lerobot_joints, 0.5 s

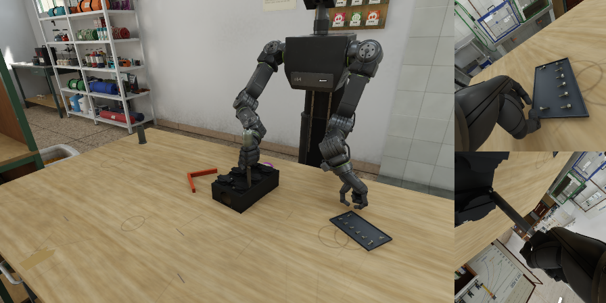R joints 46 10 -55 67 -19 -23 -33, 720 -8 188, 96 -25 -10, 24 96 -16, 0, tips 31 55 85, 17 28 62, 5 26 63, -7 23 60, -17 23 59. L joints 19 -10 13 83 -47 -81 80, 537 312 27, 20 -1 -98, -3 -100 0, 4, tips 15 -28 90, 15 -52 91, 6 -37 63, -9 -34 55, -18 -33 50. Torso joints 752. Base. Camera 1338 426 577, -72 -55 -42, -59 81 -5
{"right_j1.pos": 45.6, "right_j2.pos": 9.7, "right_j3.pos": -54.7, "right_j4.pos": 67.3, "right_j5.pos": -19.0, "right_j6.pos": -23.2, "right_j7.pos": -32.8, "right_grip.pos": 0, "right_thumb_x.pos": 30.8, "right_thumb_y.pos": 54.9, "right_thumb_z.pos": 85.1, "right_index_x.pos": 16.5, "right_index_y.pos": 28.0, "right_index_z.pos": 62.3, "right_middle_x.pos": 4.6, "right_middle_y.pos": 26.2, "right_middle_z.pos": 62.7, "right_ring_x.pos": -6.9, "right_ring_y.pos": 22.5, "right_ring_z.pos": 59.9, "right_little_x.pos": -17.3, "right_little_y.pos": 22.7, "right_little_z.pos": 59.0, "left_j1.pos": 19.5, "left_j2.pos": -10.0, "left_j3.pos": 13.4, "left_j4.pos": 83.2, "left_j5.pos": -47.3, "left_j6.pos": -80.6, "left_j7.pos": 80.0, "left_grip.pos": 5, "left_thumb_x.pos": 14.8, "left_thumb_y.pos": -27.5, "left_thumb_z.pos": 90.0, "left_index_x.pos": 15.1, "left_index_y.pos": -51.6, "left_index_z.pos": 91.5, "left_middle_x.pos": 5.7, "left_middle_y.pos": -36.6, "left_middle_z.pos": 62.5, "left_ring_x.pos": -8.5, "left_ring_y.pos": -33.7, "left_ring_z.pos": 55.2, "left_little_x.pos": -18.2, "left_little_y.pos": -33.1, "left_little_z.pos": 49.8, "t1.pos": 752.2, "forward.pos": 0.0, "left.pos": 0.0, "turn_left.pos": 0.0}

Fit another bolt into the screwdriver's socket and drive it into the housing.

{"right_j1.pos": 44.6, "right_j2.pos": 9.0, "right_j3.pos": -53.6, "right_j4.pos": 66.1, "right_j5.pos": -21.4, "right_j6.pos": -21.7, "right_j7.pos": -32.1, "right_grip.pos": 0, "right_thumb_x.pos": 27.9, "right_thumb_y.pos": 58.1, "right_thumb_z.pos": 83.9, "right_index_x.pos": 18.5, "right_index_y.pos": 37.0, "right_index_z.pos": 45.3, "right_middle_x.pos": 4.1, "right_middle_y.pos": 38.2, "right_middle_z.pos": 46.7, "right_ring_x.pos": -8.5, "right_ring_y.pos": 36.4, "right_ring_z.pos": 42.3, "right_little_x.pos": -18.6, "right_little_y.pos": 32.6, "right_little_z.pos": 38.0, "left_j1.pos": 19.7, "left_j2.pos": -9.9, "left_j3.pos": 13.4, "left_j4.pos": 82.9, "left_j5.pos": -47.3, "left_j6.pos": -80.6, "left_j7.pos": 80.0, "left_grip.pos": 5, "left_thumb_x.pos": 14.9, "left_thumb_y.pos": -28.3, "left_thumb_z.pos": 90.0, "left_index_x.pos": 14.9, "left_index_y.pos": -50.7, "left_index_z.pos": 91.3, "left_middle_x.pos": 5.7, "left_middle_y.pos": -36.6, "left_middle_z.pos": 62.7, "left_ring_x.pos": -8.6, "left_ring_y.pos": -33.6, "left_ring_z.pos": 55.2, "left_little_x.pos": -18.1, "left_little_y.pos": -33.1, "left_little_z.pos": 49.9, "t1.pos": 751.7, "forward.pos": 0.0, "left.pos": 0.1, "turn_left.pos": 0.0}
